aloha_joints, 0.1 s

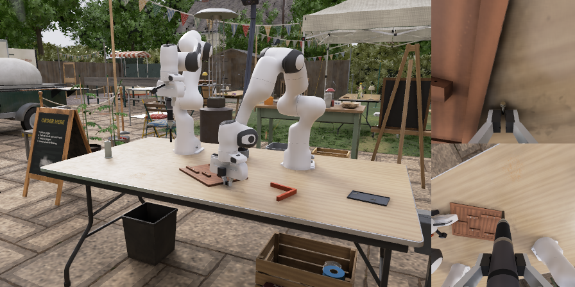R joints -4 -26 24 140 11 64 35, 449 -202 356, 2 0 -100, -37 -93 -1, 30. L joints 8 31 14 134 -23 18 26, 511 147 15, 0 0 -100, 28 96 0, 6. Camera 1811 738 511, -87 -44 -21, -45 89 0
[0.144, 0.534, 0.236, 2.337, -0.408, 0.308, 0.458, 0.07, -0.068, -0.456, 0.415, 2.437, 0.195, 1.119, 0.607, 0.37]

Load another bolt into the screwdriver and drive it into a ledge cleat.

[0.145, 0.534, 0.236, 2.336, -0.408, 0.308, 0.458, 0.17, -0.068, -0.457, 0.414, 2.436, 0.195, 1.121, 0.607, 0.00]
